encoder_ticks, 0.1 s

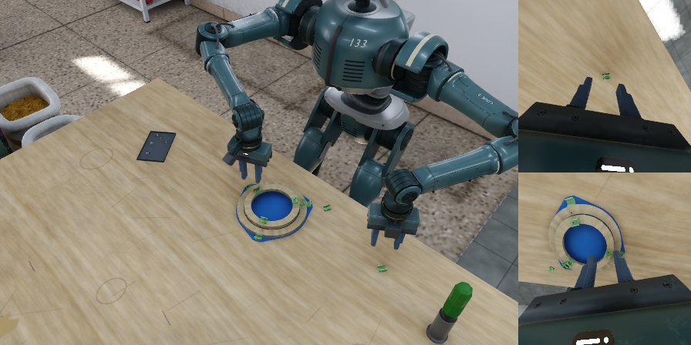R joints 97 11 -105 82 -81 78 46, 481 -1 889, 0 1 -100, 38 -92 0, 31. L joints 83 78 -93 110 -94 82 65, 394 387 858, 0 0 -100, -54 84 0, 45. Torso joints 349. Base. Camera 1043 619 1759, -48 -51 -72, -70 71 -3
3151,2174,859,2978,1122,2932,2576,31,2995,2934,989,3296,973,2975,2787,45,349,0,0,2048

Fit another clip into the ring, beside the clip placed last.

3167,2284,847,3113,1108,2924,2600,31,2954,2924,976,3257,947,2922,2912,35,349,0,0,2048
